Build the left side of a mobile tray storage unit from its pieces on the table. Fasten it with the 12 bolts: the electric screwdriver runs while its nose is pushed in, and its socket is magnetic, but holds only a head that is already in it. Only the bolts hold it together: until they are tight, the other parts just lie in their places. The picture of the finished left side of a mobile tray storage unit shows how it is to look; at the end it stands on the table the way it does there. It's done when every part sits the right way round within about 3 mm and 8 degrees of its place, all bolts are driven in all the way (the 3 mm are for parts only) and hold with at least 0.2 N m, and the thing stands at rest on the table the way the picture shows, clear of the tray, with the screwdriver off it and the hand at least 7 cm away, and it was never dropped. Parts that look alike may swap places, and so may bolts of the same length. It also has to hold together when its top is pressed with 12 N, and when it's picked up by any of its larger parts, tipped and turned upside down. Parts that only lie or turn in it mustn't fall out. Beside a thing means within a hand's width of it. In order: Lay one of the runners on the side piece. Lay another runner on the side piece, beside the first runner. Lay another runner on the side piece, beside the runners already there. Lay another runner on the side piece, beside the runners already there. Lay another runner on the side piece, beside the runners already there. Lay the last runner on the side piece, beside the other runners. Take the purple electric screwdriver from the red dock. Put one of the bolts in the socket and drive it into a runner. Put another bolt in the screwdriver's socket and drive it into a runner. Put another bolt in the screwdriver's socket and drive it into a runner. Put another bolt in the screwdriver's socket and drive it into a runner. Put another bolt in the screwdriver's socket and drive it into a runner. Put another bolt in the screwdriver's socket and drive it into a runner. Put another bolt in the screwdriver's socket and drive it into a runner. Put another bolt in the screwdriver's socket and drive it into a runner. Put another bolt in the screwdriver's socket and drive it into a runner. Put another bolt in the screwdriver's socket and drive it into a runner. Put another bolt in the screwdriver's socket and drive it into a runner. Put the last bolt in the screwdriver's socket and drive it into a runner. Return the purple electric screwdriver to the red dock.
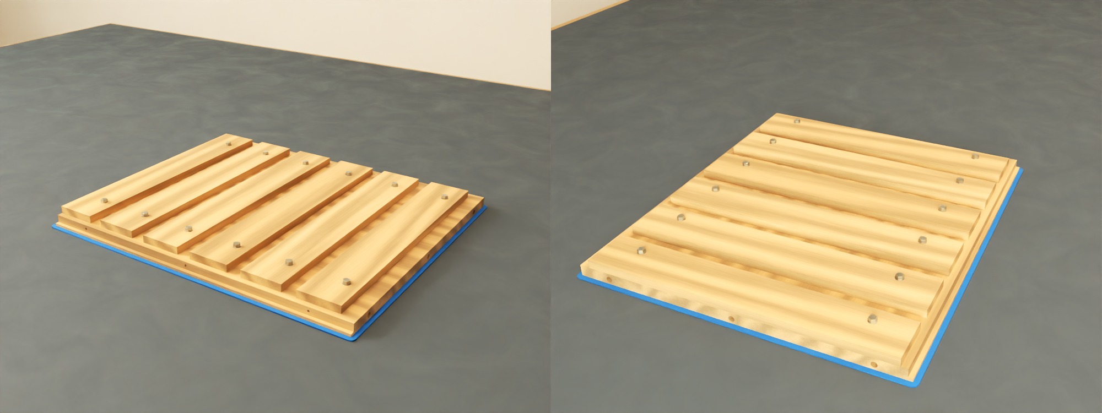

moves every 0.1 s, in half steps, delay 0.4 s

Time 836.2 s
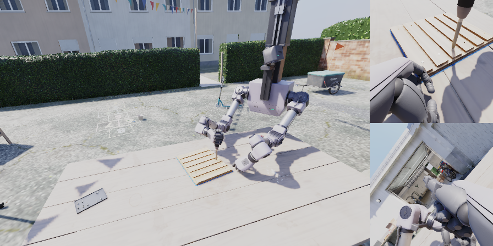C524 R558632482596499472472495404000t565595580i521535564m505532560r489530558l472542571e572661576 L577679466514583554595473516003t516466609i522440610m505456574r489460566l473462559e643652502

hold
R500510502
hold
hold
R498510501
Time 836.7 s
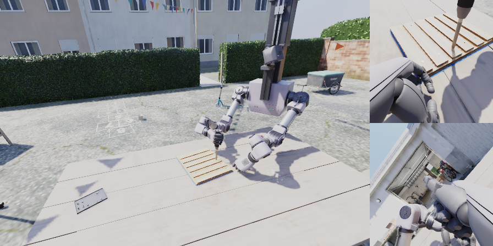C524 R558632482596499472472495404000t565595580i521535564m505532560r489530558l472542571e572661576 L577679466514583554595473516003t516466609i522440610m505456574r489460566l473462559e643652502

hold
hold
R500510502
hold
hold
